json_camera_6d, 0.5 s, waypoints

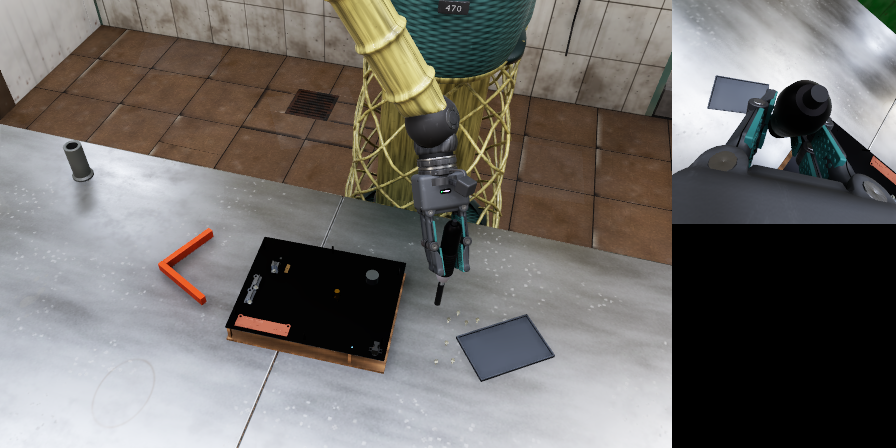R 185 60 1063, 13 98 13, -98 15 -14, 29. Base. Camera 1762, 0 -69 -73
{"arm": {"position": [0.185, 0.060, 1.063], "rotation": [0.153, 0.106, -0.982, -0.979, 0.152, -0.137], "gripper": 0.029}, "base": [0.000, 0.000, 0.000]}

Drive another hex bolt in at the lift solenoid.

{"arm": {"position": [0.211, 0.080, 1.082], "rotation": [0.181, 0.098, -0.979, -0.966, 0.204, -0.158], "gripper": 0.000}, "base": [0.000, 0.000, 0.000]}
